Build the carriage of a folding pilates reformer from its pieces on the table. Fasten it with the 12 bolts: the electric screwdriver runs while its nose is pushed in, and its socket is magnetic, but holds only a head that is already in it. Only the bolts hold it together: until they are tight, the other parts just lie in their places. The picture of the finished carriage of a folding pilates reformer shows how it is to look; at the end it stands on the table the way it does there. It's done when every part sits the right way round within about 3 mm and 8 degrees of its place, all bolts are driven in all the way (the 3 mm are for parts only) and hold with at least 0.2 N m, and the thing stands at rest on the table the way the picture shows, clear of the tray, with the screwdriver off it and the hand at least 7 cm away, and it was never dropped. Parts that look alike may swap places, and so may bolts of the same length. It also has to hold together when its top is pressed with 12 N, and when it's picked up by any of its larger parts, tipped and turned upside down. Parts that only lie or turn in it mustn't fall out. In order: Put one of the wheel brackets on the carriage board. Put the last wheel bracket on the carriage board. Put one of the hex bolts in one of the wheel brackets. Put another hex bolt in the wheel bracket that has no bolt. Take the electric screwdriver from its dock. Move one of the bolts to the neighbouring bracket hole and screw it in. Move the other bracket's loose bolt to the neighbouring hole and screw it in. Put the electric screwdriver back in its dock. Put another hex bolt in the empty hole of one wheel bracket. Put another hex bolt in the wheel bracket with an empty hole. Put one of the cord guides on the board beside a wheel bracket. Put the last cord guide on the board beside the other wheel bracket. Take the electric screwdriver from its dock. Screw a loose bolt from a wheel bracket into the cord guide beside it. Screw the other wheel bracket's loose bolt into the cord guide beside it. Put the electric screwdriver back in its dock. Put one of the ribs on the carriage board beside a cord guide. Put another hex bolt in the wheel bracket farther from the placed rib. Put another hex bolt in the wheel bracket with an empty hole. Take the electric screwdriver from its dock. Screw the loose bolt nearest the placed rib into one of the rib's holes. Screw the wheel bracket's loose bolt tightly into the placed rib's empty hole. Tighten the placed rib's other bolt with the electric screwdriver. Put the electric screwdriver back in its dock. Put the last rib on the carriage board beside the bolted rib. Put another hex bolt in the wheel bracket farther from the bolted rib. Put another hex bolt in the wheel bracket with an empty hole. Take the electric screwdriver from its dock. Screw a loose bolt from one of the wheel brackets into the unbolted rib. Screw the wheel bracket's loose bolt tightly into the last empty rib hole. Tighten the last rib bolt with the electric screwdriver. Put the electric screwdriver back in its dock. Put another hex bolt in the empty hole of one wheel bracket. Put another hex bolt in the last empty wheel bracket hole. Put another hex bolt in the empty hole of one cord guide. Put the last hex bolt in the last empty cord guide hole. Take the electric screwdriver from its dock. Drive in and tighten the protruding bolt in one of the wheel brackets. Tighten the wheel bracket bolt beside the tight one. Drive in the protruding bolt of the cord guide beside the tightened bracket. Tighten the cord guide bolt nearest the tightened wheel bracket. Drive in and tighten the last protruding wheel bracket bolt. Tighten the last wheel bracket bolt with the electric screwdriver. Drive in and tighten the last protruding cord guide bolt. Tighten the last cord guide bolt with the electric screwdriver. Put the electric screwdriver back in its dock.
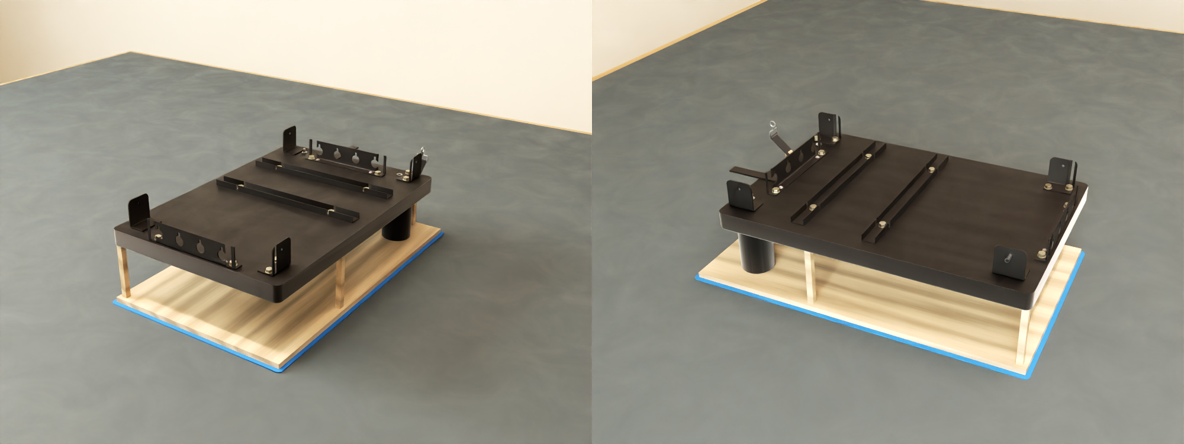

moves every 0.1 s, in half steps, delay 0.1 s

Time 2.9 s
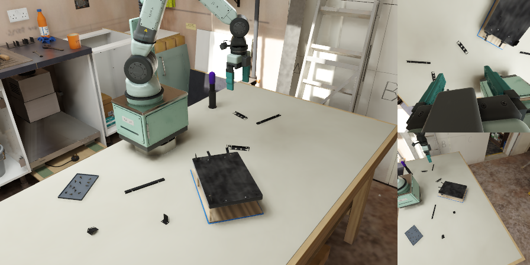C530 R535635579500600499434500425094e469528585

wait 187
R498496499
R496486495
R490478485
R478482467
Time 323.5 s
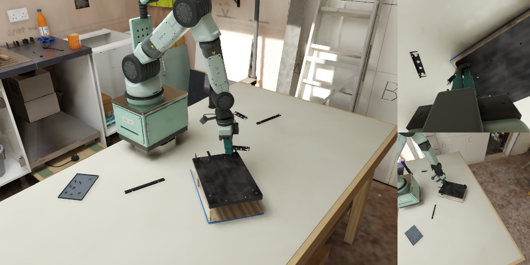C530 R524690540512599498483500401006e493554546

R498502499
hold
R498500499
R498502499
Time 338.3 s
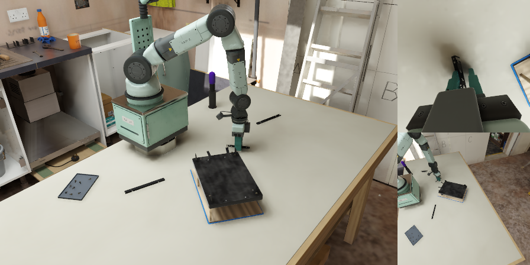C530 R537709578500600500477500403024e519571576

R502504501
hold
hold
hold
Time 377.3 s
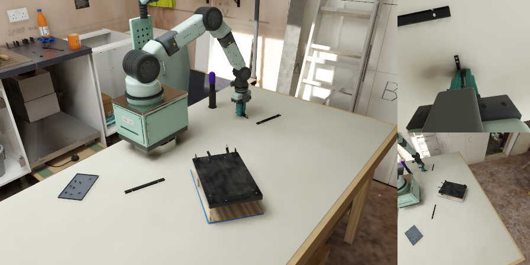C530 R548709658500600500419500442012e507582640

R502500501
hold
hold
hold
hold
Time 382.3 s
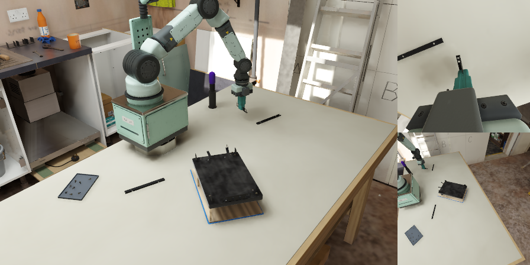C530 R547692641501600500406501467000e503565631

R482466393499556502500
R480470394499560502500
R477474395500560500500
R475476394500562500500
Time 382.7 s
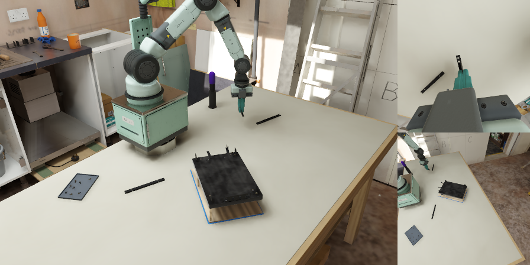C530 R543686619501600500400501508000e502557621

R473476390500566500500
R470478395499566502500
R467478396499564502500
R463478396500564500500
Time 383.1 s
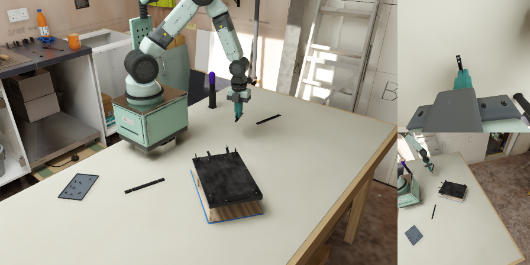C530 R537681597500600500416500553000e500550610

R460480397500562500500
R458480396499560502500
R455480396499556502500
R455482401500550500500
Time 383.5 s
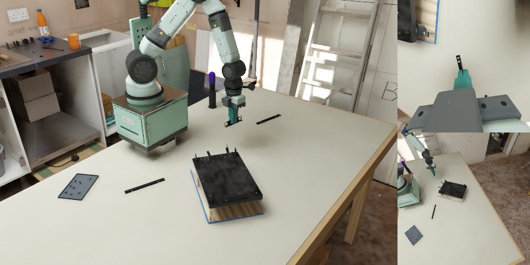C530 R527676572500600500450500587000e499546599

R453484400500548500500
R453486400500542500500
R452490399499534502500
R454498398499520502500
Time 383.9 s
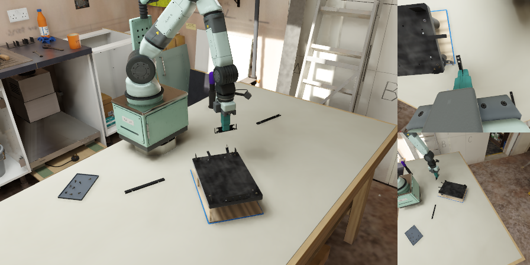C530 R519674554500600500474500597000e497544587

R458508400500510500500
R464524413
R473540430
R484552456
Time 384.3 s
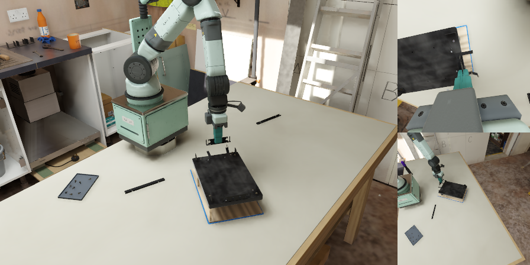C530 R511680534500600501479499598000e499547570

R493556480
R499548495
R500532500
R500516500
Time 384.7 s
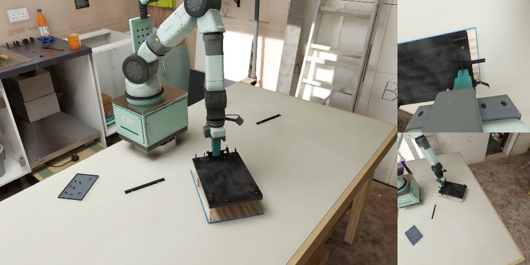C530 R511688533500600501478500598000e502554561

hold
hold
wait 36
R502502501
hold
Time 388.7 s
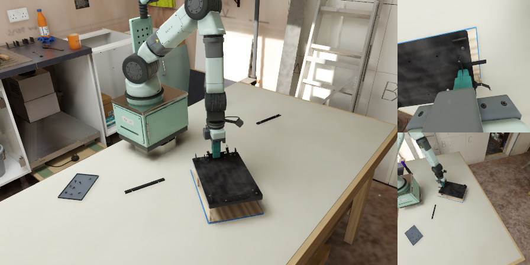C530 R511689533500600500478500598000e502554561

hold
R500502500
R500504500
R500504500
hold
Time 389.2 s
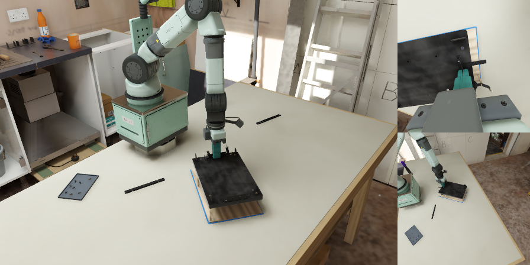C530 R511690533500600500478500598000e503554560

R500504500
hold
hold
hold
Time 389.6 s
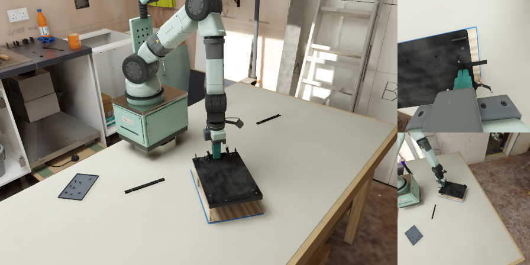C530 R511690533500600500478500598000e503555560

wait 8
R500502500500500500514
R500502500500500500506
hold
R500500500
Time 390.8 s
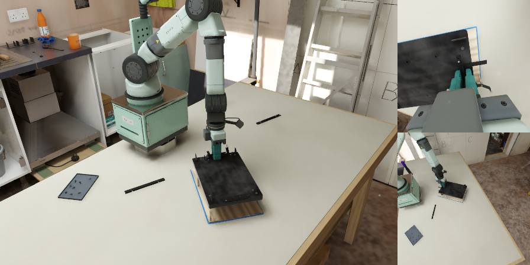C530 R511690533500600500478500598003e503555560

hold
hold
hold
hold
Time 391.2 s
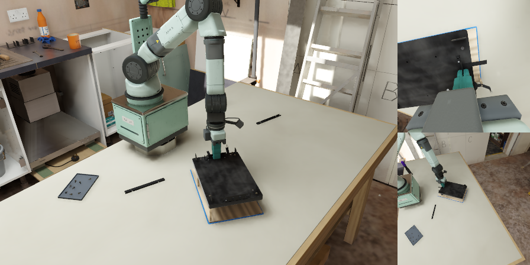C530 R511690533500600500478500598002e503555560

hold
hold
hold
hold
hold
hold
R500500500500500500507
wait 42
R500486500
R499466502
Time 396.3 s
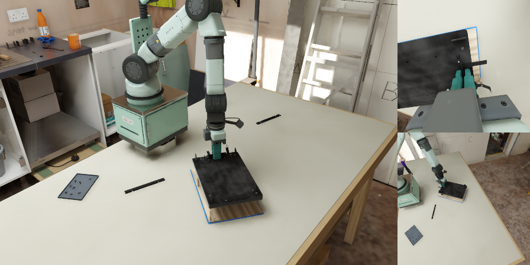C530 R511689533500600500478500598008e502554561

R502446513500484500500
R506436529500462500500
R513440554500438500500
R516452573500422500500
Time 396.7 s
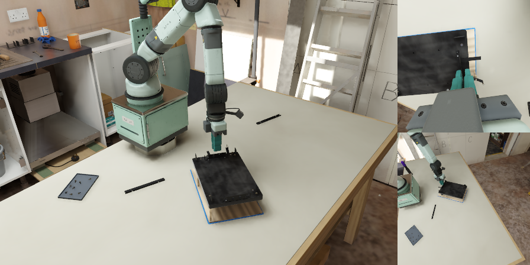C530 R512678537500600500461500592008e496545571

R518462582500412500500
R518470582500410500500
R515476578500408500500
R514480572500410500540
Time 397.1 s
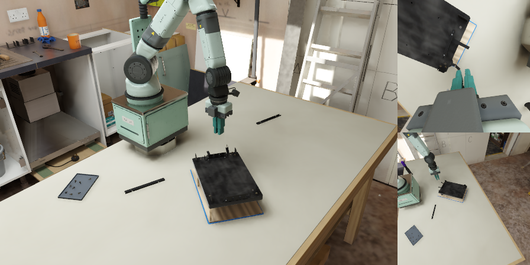C530 R515670555501600500410501544008e489538581

R513482570500410500540
R514482568500410500540
R512484567500410500534
R509484565502410501500
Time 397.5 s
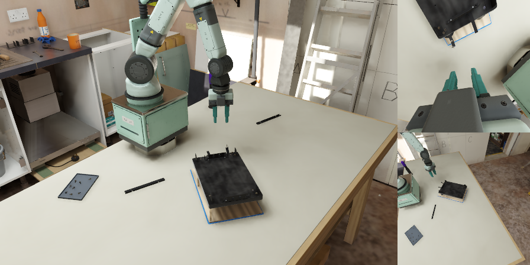C530 R518667568501600500401501487050e484535586

R507484561502412501500
R508484562500410500500
R507486564500408500500
R508486562500410500500
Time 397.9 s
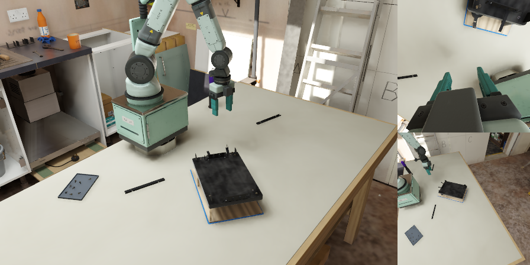C530 R519664581500600500429500429062e480533589

R508486562500410500500
R508486562500410500500
R507486561502410501500
R506486563502408501500
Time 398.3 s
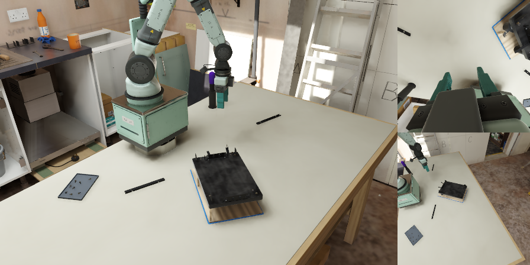C530 R521661594500600500487500401062e478532590

R503486564500410500500
R505486565501410498500
R504486566501410498500
R503486568502408501500
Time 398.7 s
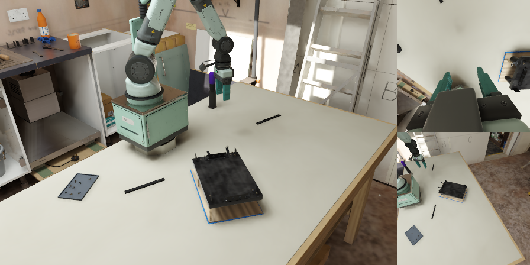C530 R522658608501600500551500414062e478532592

R501486572500410500500
R500488573500412500500
R498488580500410500500
R498486584502410501500
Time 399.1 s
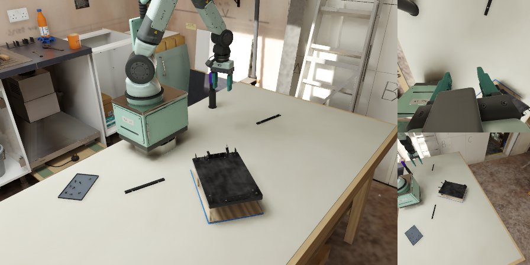C530 R522655623501600500593499463062e480533594

R497484595502410501500
R494486600500412500500
R490486607500430500500
R487486608500456500500e517516547
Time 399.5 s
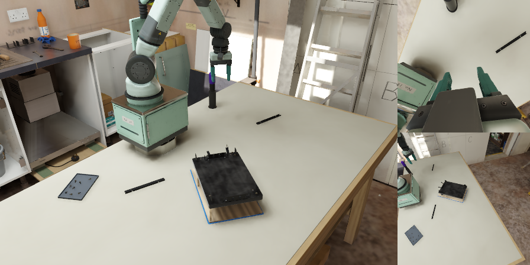C530 R520651646500600500595500530062e485536599

R484486613500478500500
R480490613
R478496612
R479504605
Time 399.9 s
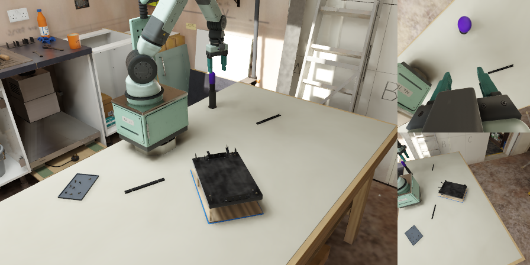C530 R516649666500600499592500540062e487540611

R481512595
R484520576
R492528551
R497532526
